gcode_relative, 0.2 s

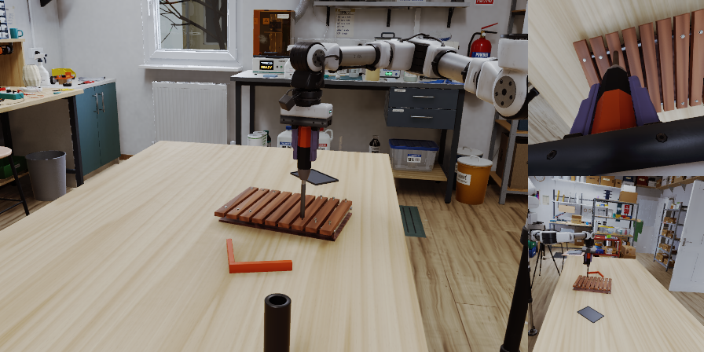R 678 -88 203, 0 0 -100, 97 -24 0, 31. Base. Camera 604 1042 494, 14 -95 -29, -99 -15 1

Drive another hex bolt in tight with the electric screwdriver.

G91 G1 X0.1 Y-0.1 Z-0.5 A0.0 B0.0 C0.0 S0.0
